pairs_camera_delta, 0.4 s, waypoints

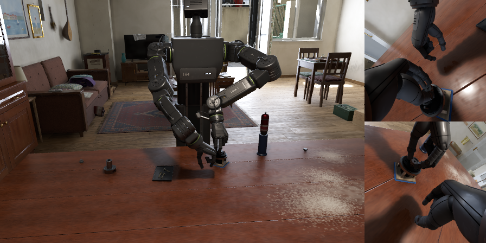R 99 178 1106, 2 94 33, 97 -10 23, 15, tips 12 20 104, 13 59 105, 5 37 62, -8 34 55, -18 33 50. L 149 122 1187, 2 94 33, -14 -32 94, 12, tips 12 -27 105, 20 -51 105, 5 -52 105, -8 -35 49, -18 -35 45. Base. Camera 582, -1 -94 -33

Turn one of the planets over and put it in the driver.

R: position x=+0 y=+0 z=+0 grip=+1 thumb thumb_x=+0 thumb_y=+0 thumb_z=+0 index index_x=+0 index_y=+0 index_z=+0 middle middle_x=+0 middle_y=+0 middle_z=+0 ring ring_x=+0 ring_y=-1 ring_z=-1 little little_x=+0 little_y=+1 little_z=-1 | L: position x=+0 y=+0 z=+1 rotation rx=-1.1 ry=-8.3 rz=-0.9 grip=-12 thumb thumb_x=+0 thumb_y=-7 thumb_z=-2 index index_x=-1 index_y=+3 index_z=-1 middle middle_x=+0 middle_y=+2 middle_z=-1 ring ring_x=-1 ring_y=+0 ring_z=+1 little little_x=+0 little_y=+1 little_z=+0 | base forward=+0 left=+0 turn_left=+0.0
